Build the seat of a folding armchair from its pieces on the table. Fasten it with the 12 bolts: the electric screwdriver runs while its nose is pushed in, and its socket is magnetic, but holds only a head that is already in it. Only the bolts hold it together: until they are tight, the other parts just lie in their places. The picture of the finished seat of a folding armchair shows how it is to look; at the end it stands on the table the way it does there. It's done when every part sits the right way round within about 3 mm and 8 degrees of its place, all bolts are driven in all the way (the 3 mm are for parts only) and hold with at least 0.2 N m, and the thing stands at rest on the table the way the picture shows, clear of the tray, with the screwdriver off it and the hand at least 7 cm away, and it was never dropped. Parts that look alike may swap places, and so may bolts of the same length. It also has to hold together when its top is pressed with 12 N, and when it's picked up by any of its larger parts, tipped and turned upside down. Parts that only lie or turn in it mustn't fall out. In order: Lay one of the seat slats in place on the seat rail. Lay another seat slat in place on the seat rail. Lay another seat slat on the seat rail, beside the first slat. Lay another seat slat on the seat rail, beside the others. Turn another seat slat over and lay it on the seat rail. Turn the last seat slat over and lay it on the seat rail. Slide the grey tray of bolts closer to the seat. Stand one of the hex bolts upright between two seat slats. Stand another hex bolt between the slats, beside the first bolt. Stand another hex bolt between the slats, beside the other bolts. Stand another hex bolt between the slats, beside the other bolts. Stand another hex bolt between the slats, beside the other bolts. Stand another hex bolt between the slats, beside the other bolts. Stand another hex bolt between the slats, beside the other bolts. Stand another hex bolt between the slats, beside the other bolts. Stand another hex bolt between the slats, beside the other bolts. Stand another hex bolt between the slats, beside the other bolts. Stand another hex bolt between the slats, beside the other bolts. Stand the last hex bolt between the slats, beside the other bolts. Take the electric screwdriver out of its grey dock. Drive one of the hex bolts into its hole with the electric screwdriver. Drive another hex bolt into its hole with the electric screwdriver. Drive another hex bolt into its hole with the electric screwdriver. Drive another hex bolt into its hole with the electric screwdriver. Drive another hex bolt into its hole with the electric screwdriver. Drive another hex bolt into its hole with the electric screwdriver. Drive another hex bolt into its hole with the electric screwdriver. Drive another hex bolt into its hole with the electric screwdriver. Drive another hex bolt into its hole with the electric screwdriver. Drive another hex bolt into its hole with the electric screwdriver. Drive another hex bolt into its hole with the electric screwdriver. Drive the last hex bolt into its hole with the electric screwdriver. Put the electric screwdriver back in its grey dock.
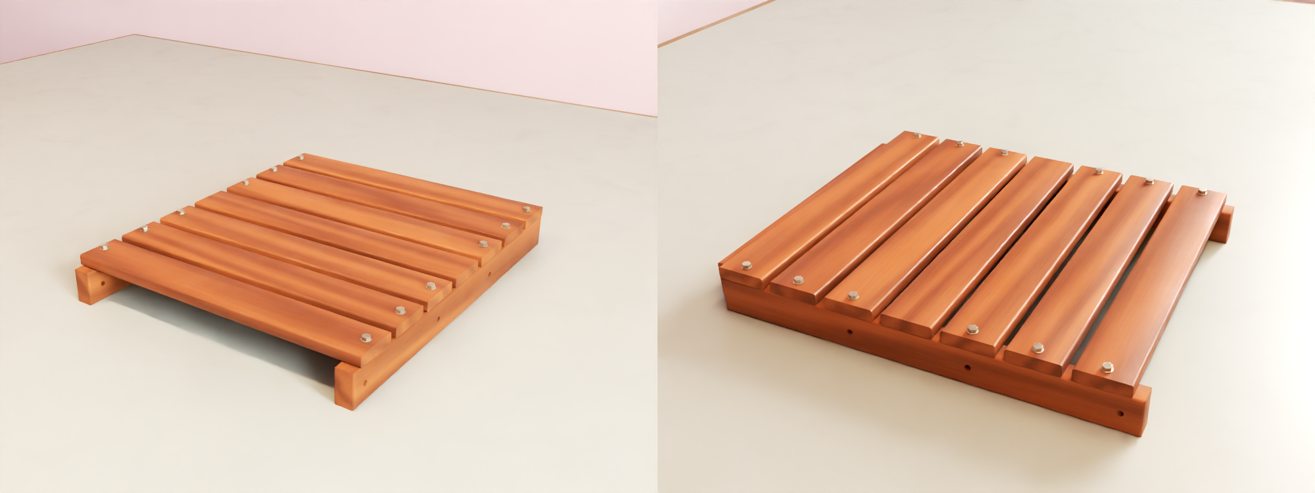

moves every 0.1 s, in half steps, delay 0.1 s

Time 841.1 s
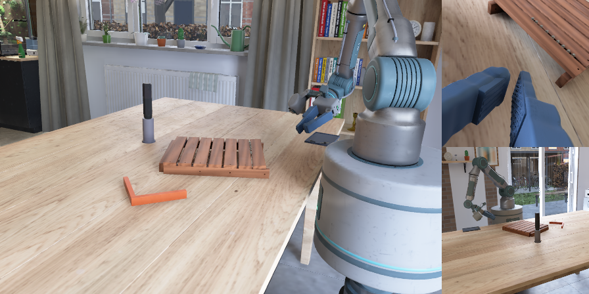C518 R570581544432553449441502581008e612461536

R583504566502538499500
R584506565502538501500
R575510558501534502500
R561518548501528502500
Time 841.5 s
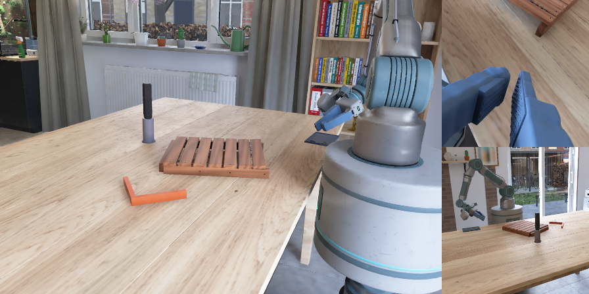C518 R589582559421554471466501594008e627464535

R542526536502520501500
R527532524502514501500
R513534512
R506532502
